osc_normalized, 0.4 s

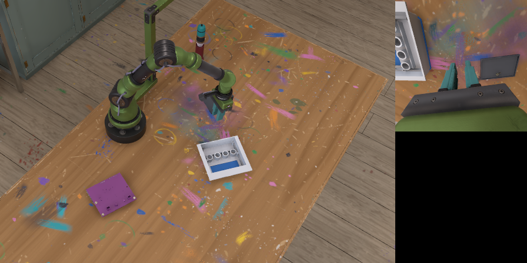R 298 236 70, -4 -7 -100, -89 46 0, 21. Camera 841 -889 1657, -29 51 -81, 83 56 6

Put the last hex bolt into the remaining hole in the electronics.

[-0.264, 0.457, -0.032, 0.070, -0.025, 0.294, 0.54]
